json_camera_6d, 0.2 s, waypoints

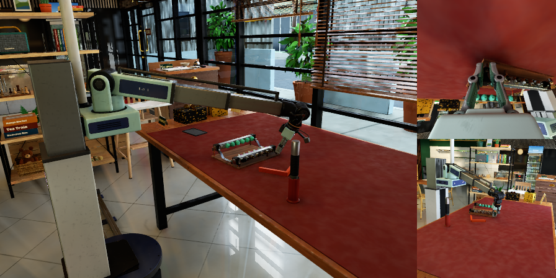R 357 54 1599, -36 81 47, -46 29 -84, 13. Base. Camera 593, -4 -95 -31
{"arm": {"position": [0.357, 0.054, 1.599], "rotation": [0.813, 0.514, -0.271, -0.461, 0.285, -0.841], "gripper": 0.013}, "base": [0.000, 0.000, 0.000]}

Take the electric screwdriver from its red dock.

{"arm": {"position": [0.362, 0.040, 1.589], "rotation": [0.817, 0.508, -0.274, -0.461, 0.289, -0.839], "gripper": 0.013}, "base": [0.000, 0.000, 0.000]}
